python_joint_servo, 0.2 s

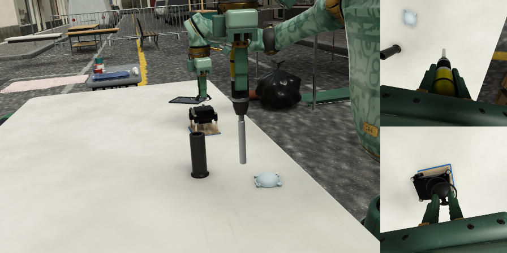R joints 52 59 -32 99 119 -139 76, 482 -419 141, -1 -5 -100, -3 100 -5, 18. L joints 125 34 -104 96 142 -105 82, 514 155 290, 3 -1 -100, 18 98 0, 31. Torso joints 273. Base. Camera 693 805 428, -12 -94 -31, -98 15 -8
right.servo_j([0.909, 1.026, -0.558, 1.726, 2.079, -2.419, 1.319])
right.gripper.move(0.018)
left.servo_j([2.179, 0.589, -1.821, 1.678, 2.476, -1.827, 1.439])
left.gripper.move(0.031)
torso.move(0.273)
base.move(0.000, 0.000, 0.000)

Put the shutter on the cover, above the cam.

right.servo_j([0.855, 1.026, -0.507, 1.717, 2.032, -2.389, 1.227])
right.gripper.move(0.015)
left.servo_j([2.181, 0.588, -1.821, 1.678, 2.478, -1.828, 1.440])
left.gripper.move(0.021)
